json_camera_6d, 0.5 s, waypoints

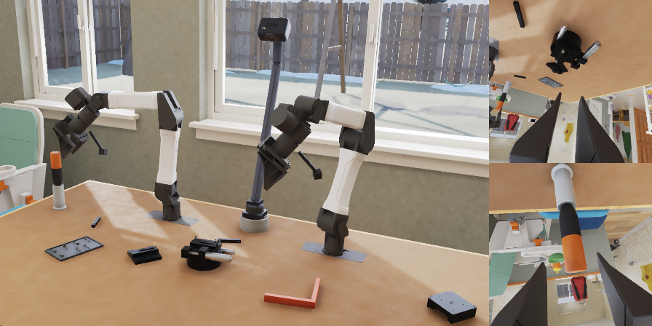R -636 -34 1898, -71 63 32, -18 28 -94, 66. L 65 62 1471, -67 71 23, -3 29 -96, 24. Camera 728, 2 -96 -28
{"right": {"position": [-0.636, -0.034, 1.898], "rotation": [0.681, 0.727, 0.091, -0.175, 0.282, -0.943], "gripper": 0.066}, "left": {"position": [0.065, 0.062, 1.471], "rotation": [0.743, 0.646, 0.172, -0.030, 0.289, -0.957], "gripper": 0.024}}

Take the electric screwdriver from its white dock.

{"right": {"position": [-0.652, -0.020, 1.905], "rotation": [0.684, 0.725, 0.087, -0.177, 0.281, -0.943], "gripper": 0.066}, "left": {"position": [0.065, 0.062, 1.471], "rotation": [0.743, 0.646, 0.173, -0.030, 0.290, -0.957], "gripper": 0.024}}
